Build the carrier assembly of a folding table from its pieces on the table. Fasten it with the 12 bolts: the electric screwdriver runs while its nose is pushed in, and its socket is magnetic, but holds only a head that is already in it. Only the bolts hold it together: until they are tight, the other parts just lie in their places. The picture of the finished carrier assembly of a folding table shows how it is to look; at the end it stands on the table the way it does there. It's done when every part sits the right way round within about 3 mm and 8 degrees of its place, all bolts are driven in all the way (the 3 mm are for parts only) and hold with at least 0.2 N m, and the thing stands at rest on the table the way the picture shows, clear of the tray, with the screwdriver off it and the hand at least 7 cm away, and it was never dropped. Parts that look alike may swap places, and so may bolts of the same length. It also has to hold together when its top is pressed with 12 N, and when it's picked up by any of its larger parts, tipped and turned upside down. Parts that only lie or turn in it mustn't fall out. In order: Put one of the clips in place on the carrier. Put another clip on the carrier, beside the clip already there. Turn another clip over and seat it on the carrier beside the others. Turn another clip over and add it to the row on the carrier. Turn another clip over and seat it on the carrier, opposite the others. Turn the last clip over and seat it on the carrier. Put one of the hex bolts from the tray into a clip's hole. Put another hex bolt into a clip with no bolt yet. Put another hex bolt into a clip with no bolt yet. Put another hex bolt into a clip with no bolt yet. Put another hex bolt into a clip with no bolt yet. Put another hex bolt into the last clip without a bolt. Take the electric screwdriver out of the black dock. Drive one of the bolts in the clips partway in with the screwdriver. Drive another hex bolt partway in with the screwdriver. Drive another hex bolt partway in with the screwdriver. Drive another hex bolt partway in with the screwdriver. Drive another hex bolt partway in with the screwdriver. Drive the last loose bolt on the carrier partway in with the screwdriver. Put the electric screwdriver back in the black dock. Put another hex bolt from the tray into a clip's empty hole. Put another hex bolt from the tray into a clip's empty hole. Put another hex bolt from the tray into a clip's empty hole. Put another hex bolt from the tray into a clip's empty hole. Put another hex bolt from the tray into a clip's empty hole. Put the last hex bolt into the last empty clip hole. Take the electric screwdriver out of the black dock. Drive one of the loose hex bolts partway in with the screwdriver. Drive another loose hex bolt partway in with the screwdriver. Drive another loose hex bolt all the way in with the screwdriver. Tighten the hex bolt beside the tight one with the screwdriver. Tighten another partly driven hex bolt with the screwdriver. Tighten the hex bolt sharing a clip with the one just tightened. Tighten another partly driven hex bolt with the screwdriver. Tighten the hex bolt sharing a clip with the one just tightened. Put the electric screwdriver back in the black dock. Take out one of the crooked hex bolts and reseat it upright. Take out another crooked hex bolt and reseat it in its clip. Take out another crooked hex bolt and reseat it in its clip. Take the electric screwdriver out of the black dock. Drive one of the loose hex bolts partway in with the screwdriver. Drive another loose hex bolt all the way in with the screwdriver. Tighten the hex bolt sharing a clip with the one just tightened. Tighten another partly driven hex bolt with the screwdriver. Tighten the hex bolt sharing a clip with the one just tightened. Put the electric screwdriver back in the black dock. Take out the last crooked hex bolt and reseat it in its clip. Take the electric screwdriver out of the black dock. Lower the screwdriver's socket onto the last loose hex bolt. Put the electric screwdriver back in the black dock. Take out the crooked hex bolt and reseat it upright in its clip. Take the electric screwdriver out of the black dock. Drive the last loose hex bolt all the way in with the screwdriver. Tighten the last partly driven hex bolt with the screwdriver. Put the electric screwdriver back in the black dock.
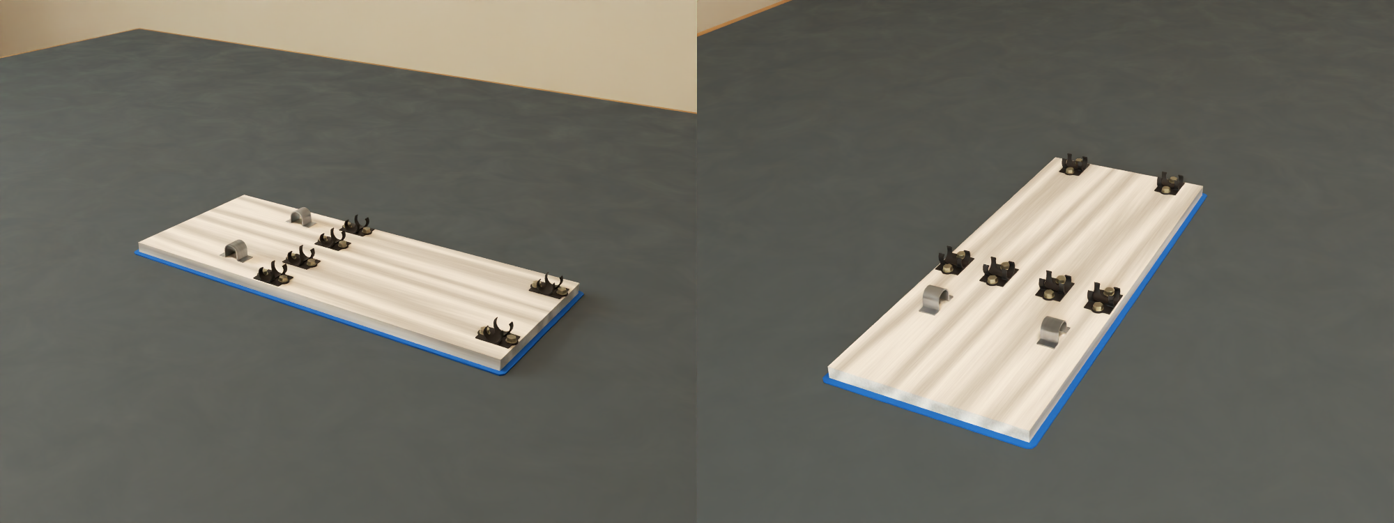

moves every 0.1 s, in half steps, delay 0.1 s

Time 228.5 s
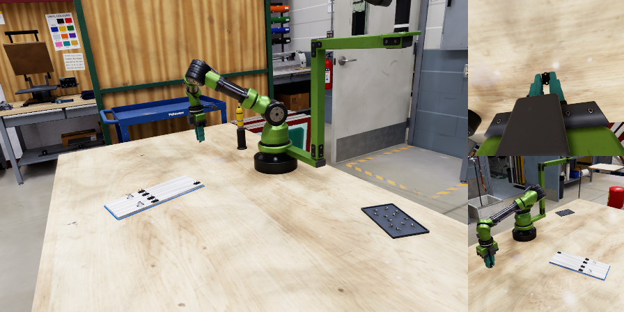C520 R447606608508600506445500583017e464524534

R453498415521450475500
R457498413522450476500e523524395
R462498409525448480500
R465498407527448483500
